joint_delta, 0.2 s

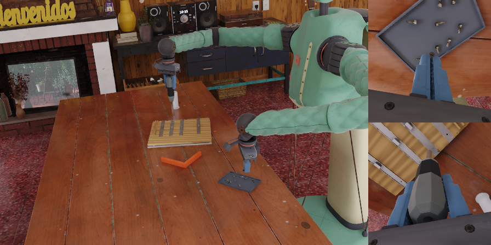R joints 81 59 -76 111 87 -97 6, 726 -329 983, 0 0 -100, 71 -71 0, 34. L joints 99 76 -119 129 -93 65 45, 549 358 827, -2 -18 -98, -10 -98 19, 2. Torso joints 629. Camera 1000 1741 1659, -14 -91 -39, -98 19 -8

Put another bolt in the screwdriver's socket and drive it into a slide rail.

R502485502518503494533466 L474510524486622423247498 T505
